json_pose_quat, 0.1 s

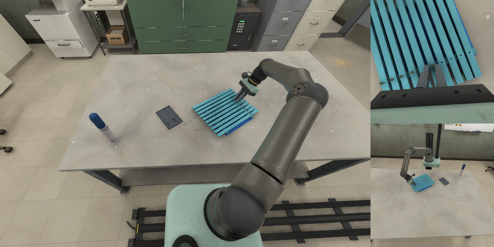R 625 -182 38, -14 44 -89, 95 31 0, 13. Base. Camera 5 149 671, 57 -1 -82, -2 -100 0
{"arm": {"position": [0.625, -0.182, 0.038], "rotation": [0.191, -0.573, -0.785, -0.139], "gripper": 0.013}, "base": [0.000, 0.000, 0.000]}

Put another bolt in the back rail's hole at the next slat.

{"arm": {"position": [0.625, -0.181, 0.048]}}
